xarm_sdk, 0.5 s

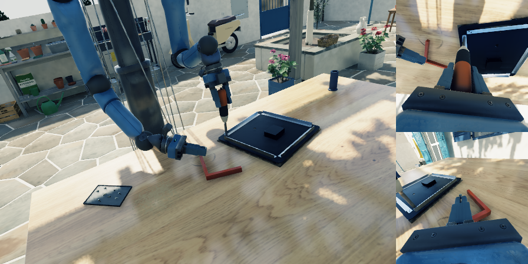R 492 34 837, 62 75 -24, 77 -64 1, 2. L 405 197 949, 30 -1 -95, 5 100 1, 39. Base. Camera 1183 -272 1342, -80 35 -49, 47 87 -16
right.set_servo_cartesian([492.3, 33.7, 837.1, 177.4, -76.3, 53.0])
right.set_gripper_position(18)
left.set_servo_cartesian([405.0, 197.1, 949.3, 179.5, 17.6, 176.8])
left.set_gripper_position(355)
base.move(0.0, 0.0, 0.0)

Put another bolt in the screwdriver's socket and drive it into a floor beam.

right.set_servo_cartesian([492.9, 33.9, 836.7, 177.5, -76.3, 52.9])
right.set_gripper_position(39)
left.set_servo_cartesian([404.6, 198.1, 952.5, 179.8, 17.5, 176.8])
left.set_gripper_position(266)
base.move(0.0, 0.1, 0.0)
